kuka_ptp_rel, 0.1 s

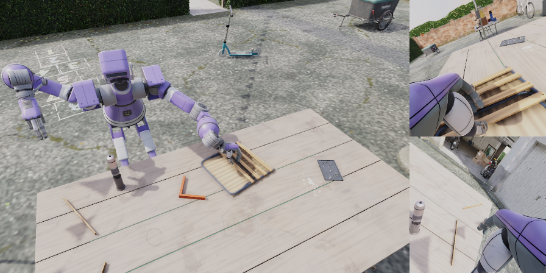R joints 73 124 -8 114 121 -72 15, 368 -383 379, 0 0 -100, 100 1 0, 96, tips 15 -12 123, 23 105 124, 6 106 125, -10 40 66. L joints 95 40 -50 67 17 -107 113, 629 446 60, 19 13 -97, 22 -97 -9, 24, tips 15 -27 124, 24 -66 125, 7 -67 125, -10 -40 66. Torso joints 308. Base. Camera 1460 -104 1063, -70 31 -64, 42 91 -1

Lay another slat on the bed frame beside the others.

R: PTP_REL {A1 4.28, A2 -2.23, A3 -4.17, A4 1.09, A5 -0.09, A6 -0.47, A7 -4.16}
R: GRIP(84.7)
R: SET_thumb({thumb_x 0.1, thumb_y 8.2, thumb_z 2.1})
R: SET_index({index_x 0.0, index_y -6.3, index_z 1.1})
R: SET_middle({middle_x 0.0, middle_y -4.0, middle_z 0.0})
R: SET_ring({ring_x 0.0, ring_y 0.0, ring_z -2.9})
L: PTP_REL {A1 0.48, A2 1.52, A3 0.57, A4 2.72, A5 0.64, A6 -0.74, A7 -2.18}
L: GRIP(23.8)
